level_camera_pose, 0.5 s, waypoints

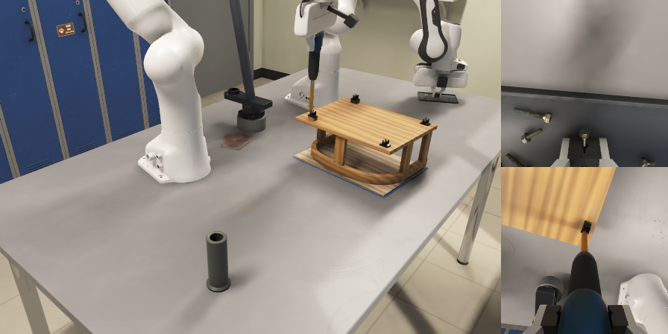R 170 276 1194, 1 100 -1, -50 0 -87, 34. L 755 604 1739, 0 100 0, 99 0 -16, 2. Camera 620, 0 47 88, 100 0 0
R543569548501600499450500413034 L689651685500600500599500484002

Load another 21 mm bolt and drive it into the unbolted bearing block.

R542568548501600499450500413000 L689651685500600500599500484000
